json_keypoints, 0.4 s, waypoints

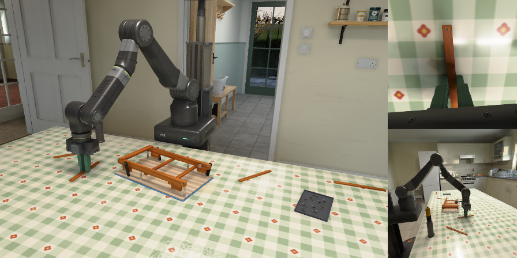R 618 -181 17, 0 0 -100, -7 100 0, 13. Base. Camera 1382 530 504, -89 -32 -31, -35 94 3
{"arm": {"points": [618.2, -180.9, 137.3, 619.6, -197.2, 17.3, 617.2, -164.8, 17.3]}, "base": [0.0, 0.0, 0.000]}

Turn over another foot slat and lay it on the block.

{"arm": {"points": [605.9, -144.5, 284.1, 600.8, -166.2, 165.3, 600.1, -136.6, 163.6]}}
